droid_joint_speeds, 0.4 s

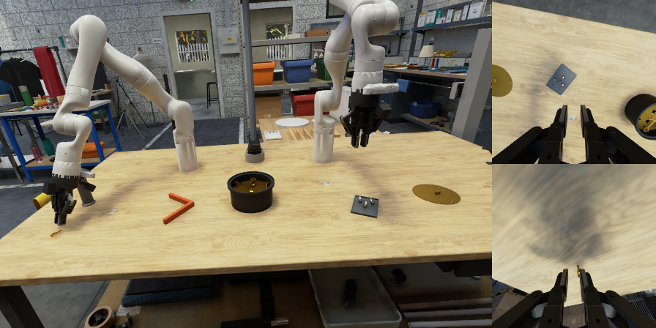R joints -47 42 -12 110 56 7 132, 498 -666 46, 34 -23 -91, 55 83 -1, 18. L joints 2 20 -2 93 1 67 -13, 491 304 249, 0 0 -100, 16 -99 0, 20. Camera 1205 -25 501, -92 -2 -40, 1 100 -7

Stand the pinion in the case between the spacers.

[-0.44, 0.20, -0.78, -0.49, -0.46, 0.92, 0.78, 0.77, 0.00, 0.00, 0.00, 0.00, 0.00, 0.00, 0.00, 0.77]
